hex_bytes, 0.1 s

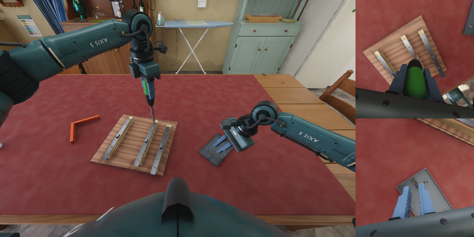R 158 456 297, -45 89 1, -38 -20 90, 16. L -104 289 422, 0 100 -1, 59 -1 -81, 31. Base. Head 0 45. Camera 533, 0 71 71, 100 0 0

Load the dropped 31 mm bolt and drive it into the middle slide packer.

79B7D281E8A16E8773DDF7F17B2838800800800FF9800800800800800
